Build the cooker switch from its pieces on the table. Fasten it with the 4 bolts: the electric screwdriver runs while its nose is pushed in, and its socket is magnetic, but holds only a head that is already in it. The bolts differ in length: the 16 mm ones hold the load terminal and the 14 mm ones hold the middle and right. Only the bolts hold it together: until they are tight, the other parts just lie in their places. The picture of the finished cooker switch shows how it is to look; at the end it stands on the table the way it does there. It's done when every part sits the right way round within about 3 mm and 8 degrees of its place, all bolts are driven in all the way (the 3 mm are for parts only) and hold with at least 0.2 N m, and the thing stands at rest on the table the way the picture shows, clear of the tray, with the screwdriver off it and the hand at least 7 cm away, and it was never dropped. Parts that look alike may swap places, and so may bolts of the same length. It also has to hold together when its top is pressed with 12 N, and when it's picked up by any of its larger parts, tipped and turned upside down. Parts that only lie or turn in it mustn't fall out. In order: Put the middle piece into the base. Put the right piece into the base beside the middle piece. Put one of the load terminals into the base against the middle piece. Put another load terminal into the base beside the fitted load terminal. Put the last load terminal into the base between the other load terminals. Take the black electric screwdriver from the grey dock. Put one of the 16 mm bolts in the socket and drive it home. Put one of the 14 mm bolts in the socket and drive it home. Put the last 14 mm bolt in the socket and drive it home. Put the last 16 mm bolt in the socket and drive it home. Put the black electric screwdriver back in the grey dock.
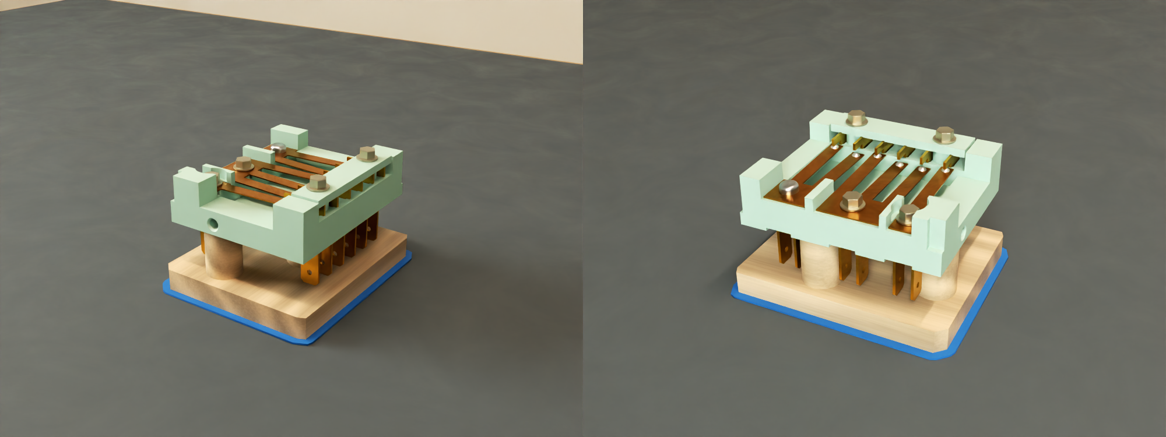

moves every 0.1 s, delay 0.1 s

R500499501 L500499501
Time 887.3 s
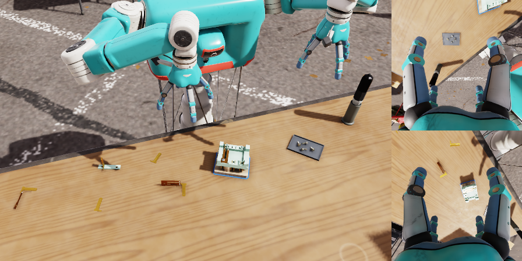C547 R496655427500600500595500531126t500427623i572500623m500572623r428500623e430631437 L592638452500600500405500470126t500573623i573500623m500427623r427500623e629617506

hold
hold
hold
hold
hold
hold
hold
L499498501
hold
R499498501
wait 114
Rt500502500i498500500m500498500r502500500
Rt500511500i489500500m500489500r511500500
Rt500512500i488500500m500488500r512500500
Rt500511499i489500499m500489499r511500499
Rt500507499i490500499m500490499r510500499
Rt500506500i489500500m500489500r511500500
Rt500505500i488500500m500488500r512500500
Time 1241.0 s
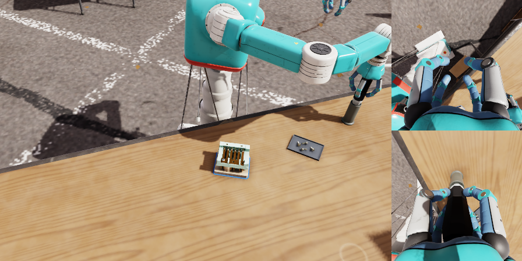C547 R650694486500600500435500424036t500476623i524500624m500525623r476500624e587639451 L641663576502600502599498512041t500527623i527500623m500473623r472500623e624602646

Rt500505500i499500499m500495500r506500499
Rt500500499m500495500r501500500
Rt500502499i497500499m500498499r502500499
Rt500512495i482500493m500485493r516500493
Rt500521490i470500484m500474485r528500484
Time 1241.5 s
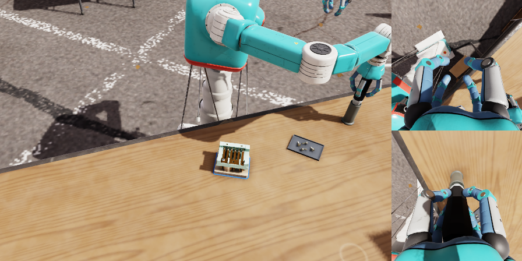C547 R650694486500600500435500424031t500477623i523500623m500521623r479500624e587639451 L641663576502600502599498512041t500527623i527500623m500473623r472500623e624602645

Rt500526485i465500477m500468478r534500476
R499495501m500468479r533500477
R499490501
R499480500t500524486
R499469500
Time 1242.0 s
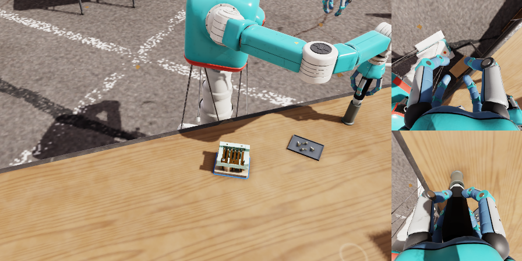C547 R650692486500600500435500424027t500479623i521500623m500520622r481500623e587639451 L641663576502600502599498512041t500527623i527500623m500473623r472500623e624602645

R500461500
R500458500
R500457500500501500500
R499461501
R498470501
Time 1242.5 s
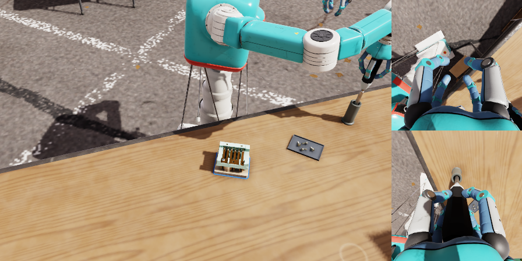C547 R650672486500600500435500424027t500479623i521500623m500520622r481500623e587630452 L641663576502600502599498512041t500527623i527500623m500473623r472500623e624602646

R498480501
R499489500
hold
hold
hold
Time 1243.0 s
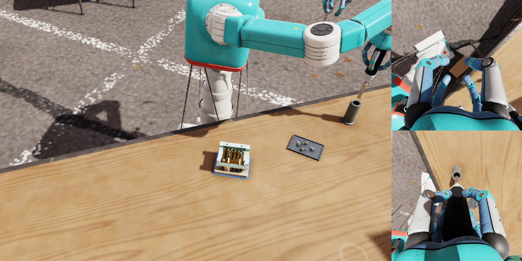C547 R650665486500600500435500424027t500479623i521500623m500520622r481500623e587626453 L641663576502600502599498512041t500527623i527500623m500473623r472500623e624602646

hold
Ri466499478
Ri466499478
Ri466499478
Ri466499478r533499478
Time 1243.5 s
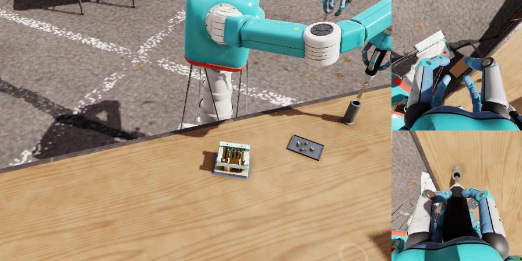C547 R650665486500600500435500424027t500479623i521500623m500520622r481500623e587626453 L641663576502600502599498512041t500527623i527500623m500473623r472500623e624602645

Ri466499478r533499478
Ri466499478r533499478
Ri466499478r533499478
Ri466499478r533499477
Ri466499478r533499477
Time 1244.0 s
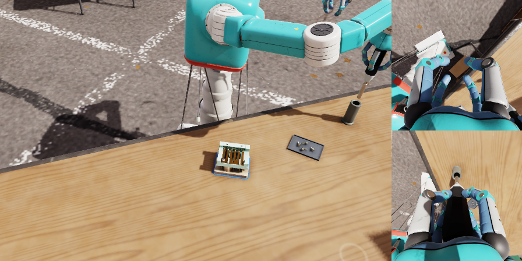C547 R650665486500600500435500424027t500479623i521500623m500520622r481500623e587626453 L641663576502600502599498512041t500527623i527500623m500473623r472500623e624602645

Ri466499478r533499478
Ri466499478r533499478
Ri466499478r533499477
Ri466499478r533499477
Ri466499478r533499477
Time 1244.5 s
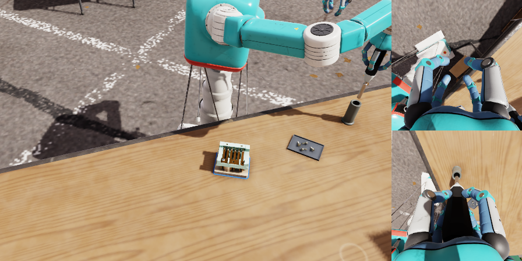C547 R650665486500600500435500424027t500479623i521500623m500520622r481500623e587626453 L641663576502600502599498512041t500527623i527500623m500473623r472500623e624602645

Ri466499478r533499477
Ri466499478r533499477
Ri466499478r533499477
Ri466499478r533499477
Ri466499478r533499477
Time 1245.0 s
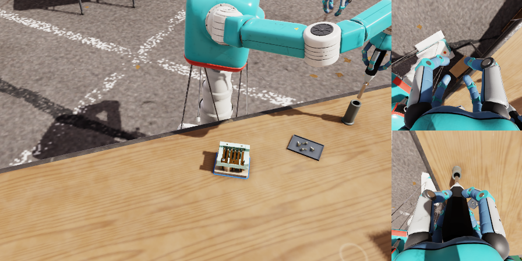C547 R650665486500600500435500424027t500479623i521500623m500520622r481500623e587626453 L641663576502600502599498512041t500527623i527500623m500473623r472500623e624602645

Ri466499478r533499477
Ri466499478r533499477
Ri466499478r533499477
Ri466499478r533499477
Ri466499478r533499477
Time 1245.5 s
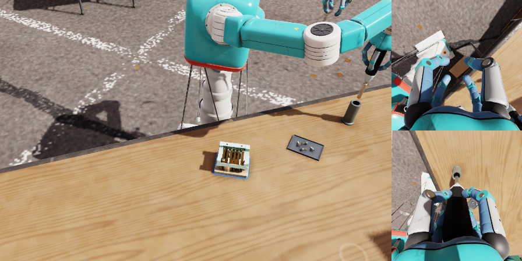C547 R650665486500600500435500424027t500479623i521500623m500520622r481500623e587626453 L641663576502600502599498512041t500527623i527500623m500473623r472500623e624602645

Ri466499478r533499477
Ri466499478r533499477
Ri466499478r533499477
Ri466499478r533499477
Ri466499478r533499477
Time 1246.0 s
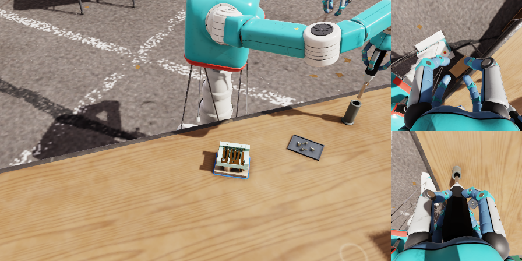C547 R650665486500600500435500424027t500479623i521500623m500520622r481500623e587626453 L641663576502600502599498512041t500527623i527500623m500473623r472500623e624602645

Ri466498478r533499477
Ri466498478r533498477
Ri466498478r533498477
Ri466498478r533498477
Ri466498478r533498477
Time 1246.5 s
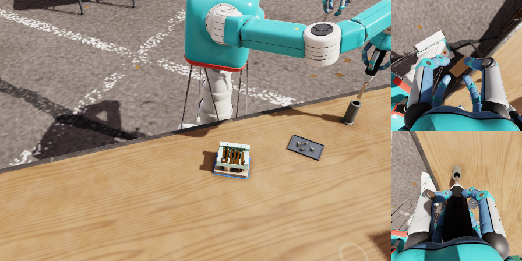C547 R650665486500600500435500424027t500479623i521500623m500520622r481500623e587626453 L641663576502600502599498512041t500527623i527500623m500473623r472500623e624602645

Ri466498478r533498477
Ri466498478r533498477
Ri466498478r533498477
Ri466498478r533498477
Ri466498478r533498477
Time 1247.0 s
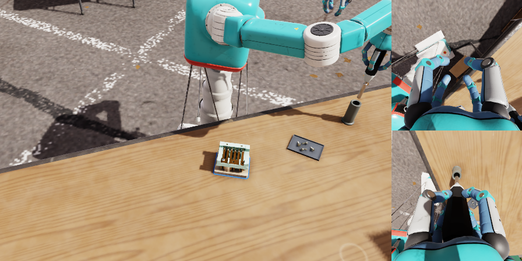C547 R650665486500600500435500424027t500479623i521500623m500520622r481500623e587626453 L641663576502600502599498512041t500527623i527500623m500473623r472500623e624602645

Ri466498478r533498477
Ri466498478r533498477
Ri466498478m501469480r533498477
Ri466498478m501469480r533498477
R498497501i466498478m501469480r533498477
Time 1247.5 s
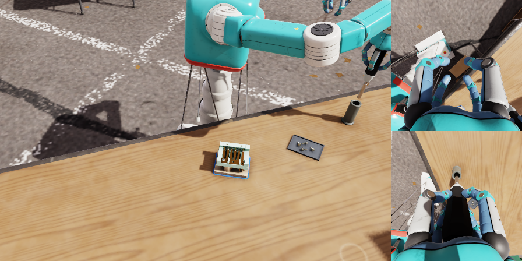C547 R650665486500600500435500424027t500479623i521500623m500520622r481500623e587626453 L641663576502600502599498512041t500527623i527500623m500473623r472500623e624602645

R495497502i466498478m501469479r533498477
R492497502i466498478m501469479r533498477
R491497501i466498478m501469480r533498477
R491497501i466498478m501469480r533498477
R492497502i466498478m501469480r533498477
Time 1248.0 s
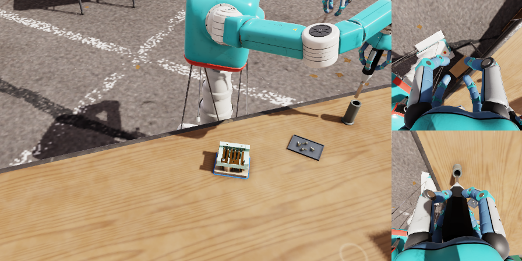C547 R647665487500600500435500424027t500479623i521500623m500520622r481500623e586626452 L641663576502600502599498512041t500527623i527500623m500473623r472500623e624602645

R494497502i466498478m501469480r533498477
Ri466498478m501469480r533498477
Ri466498478m501469480r533498477
Ri466498478m501469480r533498477
R499497500i466498478m501469480r533498477
Ri466498478m501469480r533498477
Ri466498478m501469480r533498477
Ri466498478m501469480r533498477
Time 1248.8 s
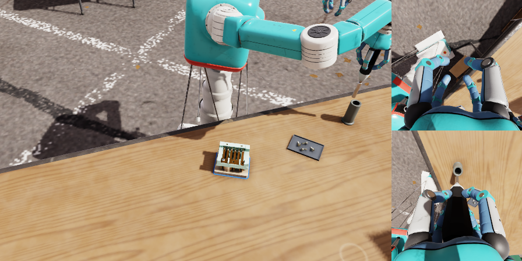C547 R646665487500600500435500424027t500479623i521500623m500520622r481500623e584626450 L641663576502600502599498512041t500527623i527500623m500473623r472500623e624602646

Ri466498478m501469480r533498477 B500500499
R497497498i466498478m501469480r533498477 L499498499 B499500493
R494497494500501500500i466498478m501469480r533498477e493496494 L499498494500502500500 B498500483
R488497487500503499500i466498478m501469480r533498477 L498498487500504500500 B496500472
R485497483500504499500i466498478m501469480r533498477 L497498483500504500500 B495499462
R483498482500505500500i466498478m501469480r533498477 L496499482500504499500 B494498453
